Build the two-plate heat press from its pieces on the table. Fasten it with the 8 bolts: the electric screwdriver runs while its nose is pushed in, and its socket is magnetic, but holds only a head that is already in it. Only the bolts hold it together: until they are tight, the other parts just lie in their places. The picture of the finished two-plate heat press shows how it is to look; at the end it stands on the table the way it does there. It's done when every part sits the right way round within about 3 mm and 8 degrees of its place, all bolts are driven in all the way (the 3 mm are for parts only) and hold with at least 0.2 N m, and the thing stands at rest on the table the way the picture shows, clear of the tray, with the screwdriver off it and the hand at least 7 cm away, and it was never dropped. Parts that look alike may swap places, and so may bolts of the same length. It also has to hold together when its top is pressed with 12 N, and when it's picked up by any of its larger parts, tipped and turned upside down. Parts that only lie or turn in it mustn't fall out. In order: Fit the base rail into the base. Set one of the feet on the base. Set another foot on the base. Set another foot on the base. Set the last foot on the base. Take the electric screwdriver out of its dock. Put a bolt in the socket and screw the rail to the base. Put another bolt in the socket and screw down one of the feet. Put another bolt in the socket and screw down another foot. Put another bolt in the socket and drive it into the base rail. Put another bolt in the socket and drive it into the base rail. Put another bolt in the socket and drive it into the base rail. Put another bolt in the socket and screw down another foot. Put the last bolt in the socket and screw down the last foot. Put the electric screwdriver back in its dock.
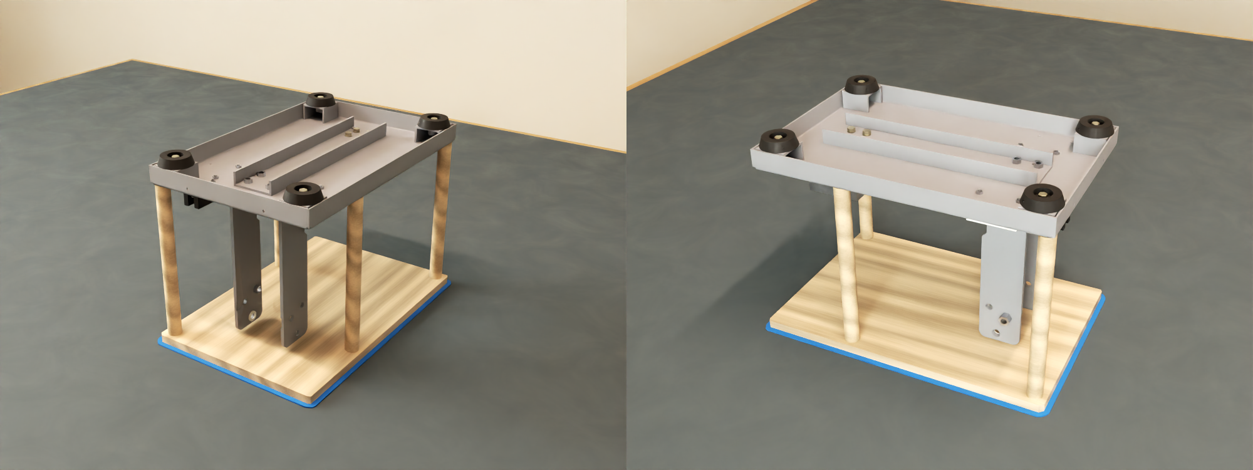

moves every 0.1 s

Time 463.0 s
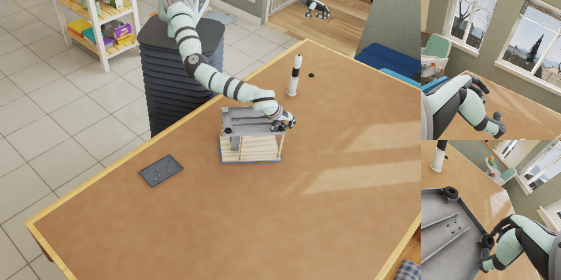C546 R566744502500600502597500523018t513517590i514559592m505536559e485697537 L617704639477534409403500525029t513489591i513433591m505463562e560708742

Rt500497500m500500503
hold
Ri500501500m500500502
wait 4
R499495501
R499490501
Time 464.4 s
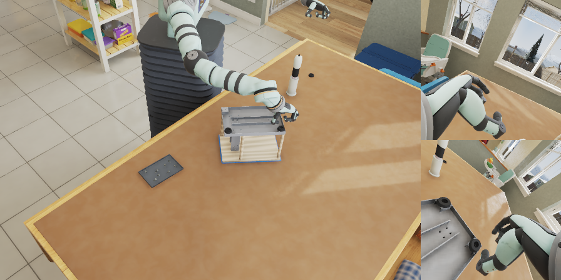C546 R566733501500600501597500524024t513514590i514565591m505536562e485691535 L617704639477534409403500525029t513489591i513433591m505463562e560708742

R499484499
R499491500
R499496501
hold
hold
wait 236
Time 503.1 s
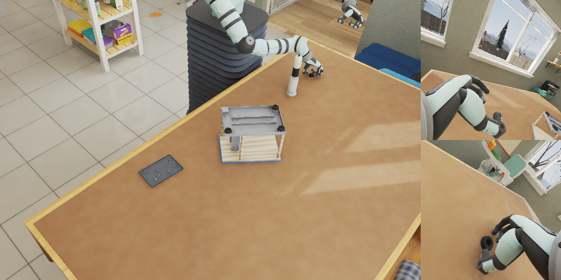C546 R627783641500600500599500484022t513515590i514564591m505536562e537723618 L646704623440534428423500564029t513489591i513433591m505463562e639708740

R499503500
hold
R498500500
hold
Ri500500501
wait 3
Ri499501501
hold
hold
Ri499501502
hold
R499500500
hold
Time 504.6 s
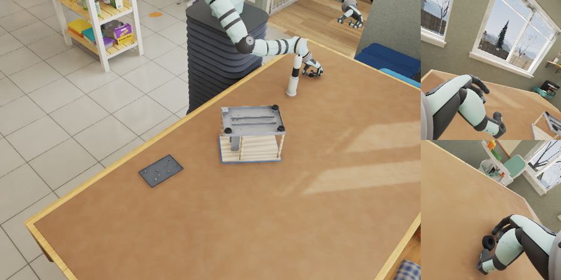C546 R627784641501600500599499484022t513515590i513564591m505536562e536724618 L646704623440534428423500564029t513489591i513433591m505463562e639708740

hold
hold
hold
hold
hold
hold
hold
Ri499502501
hold
hold
hold
hold
Ri499502501
hold
Ri499503501
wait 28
Ri499503502
hold
hold
hold
R499501500500500501500t500503500i500498501
Rt501504500i501495500
hold
Ri501495500
Rt500502500i500495500
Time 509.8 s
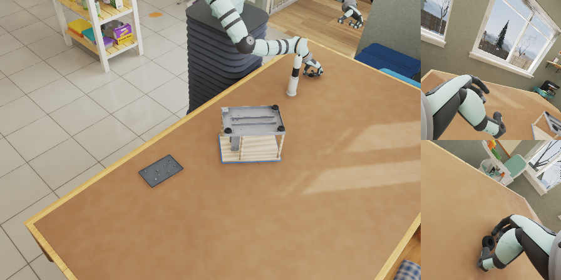C546 R628784641500600500599500484017t514519590i514560591m505536562e537723618 L646704623440534428423500564029t513489591i513433591m505463562e639708740

Rt500502500
Rt500502500i500496500
Rt500503500i500496501
R498500500t500503500i500496501
Rt500499500i500499500
Rt500502499i500497499m500500499
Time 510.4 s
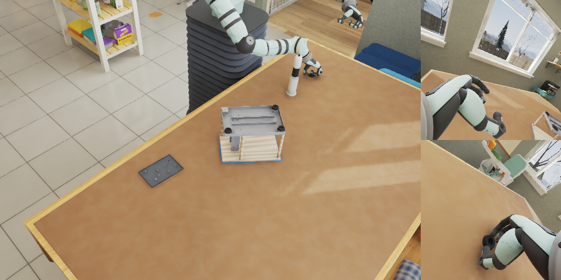C546 R628784641500600500599500484013t514520591i514557591m505536562e537723618 L646704623440534428423500564029t513489591i513433591m505463562e639708740

Rt500505498i501495498m500500497
hold
Rt501506498i501494498m500500497
Ri501493498m500500497
hold
Rm500500497
hold
Rm500500497
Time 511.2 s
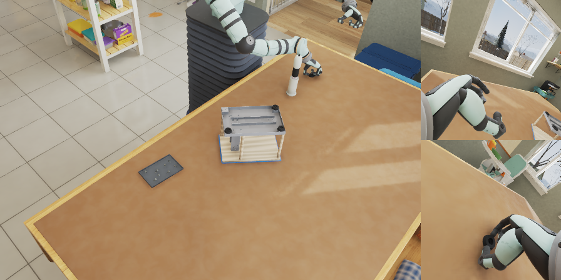C546 R627784641500600500599500484013t514521591i514557591m505536557e537723618 L646704623440534428423500564029t513489591i513433591m505463562e639708740

hold
Rm500500498
R498499500t500505498i501494498m500501498
R498497500t500504499i501495499
R499494500t500503499i501496499
R499491500m500500501
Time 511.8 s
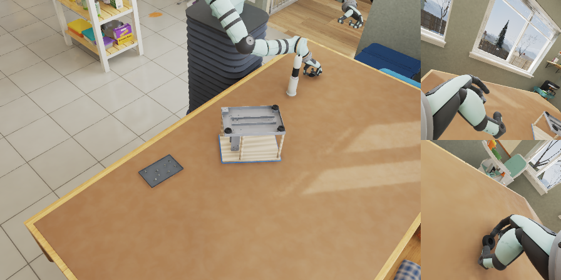C546 R627783641500600500599500484013t514521591i515557591m505537553e536723618 L646704623440534428423500564029t513489591i513433591m505463562e639708740

R499490500
R499489500t500502499i500497499m500500502
R499490500m500500502
hold
Rm500500502
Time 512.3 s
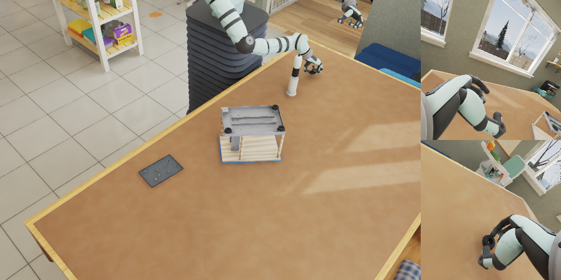C546 R627779641500600500599500484013t514521591i514557592m505537555e536722616 L646704623440534428423500564029t513489591i513433591m505463562e639708740

R499498501
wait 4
Lt500500501i499499502
Lt501503506i499494508
Lt502510511i499487512
Lt499517512i500483511
Lt500518507i501487505
